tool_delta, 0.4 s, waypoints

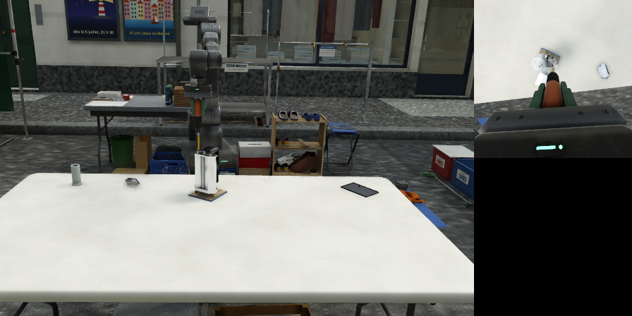R -155 385 1780, 0 100 1, -100 0 2, 30. Base. Camera 1518, 1 31 95, 100 -2 0

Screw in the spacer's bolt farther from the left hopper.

R497502501500500500471 B500500500
